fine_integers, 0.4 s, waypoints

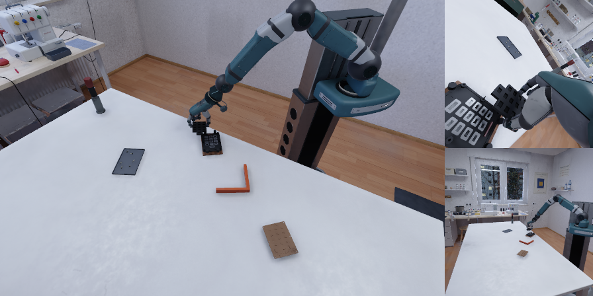R -110 -632 74, -4 1 -100, -22 -97 0, 40, tips 15 9 124, 15 83 125, 6 45 63. Base. Camera 726 -801 780, -67 23 -71, 31 95 2
-10999,-63229,7364,-31159,3525,675,3996,1485,901,12449,1513,8311,12529,625,4483,6271,0,0,0

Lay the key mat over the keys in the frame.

-9853,-63455,7348,-31184,3290,682,2520,1521,2074,12352,1667,7153,12441,627,4486,6261,-6,0,8
